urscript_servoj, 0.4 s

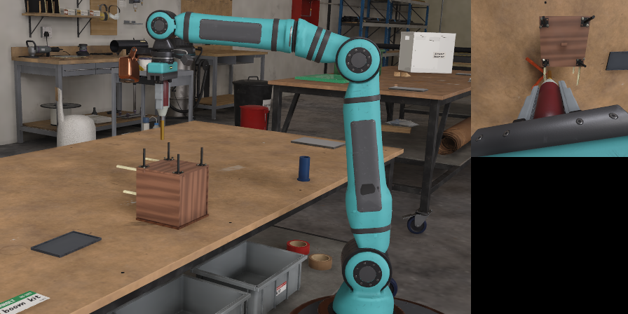R joints -25 2 85 0 93 9, 618 255 318, 0 0 -100, -26 97 0, 34. Base. Camera -509 1653 555, 52 -83 -21, -84 -54 3
servoj([-0.4280, 0.0324, 1.4884, 0.0001, 1.6231, 0.1634])
rq_move(175)
set_base([0.000, 0.000, 0.0000])

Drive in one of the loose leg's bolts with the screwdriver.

servoj([-0.4240, 0.0186, 1.5472, 0.0034, 1.5757, 0.1601])
rq_move(255)
set_base([0.000, 0.000, 0.0001])
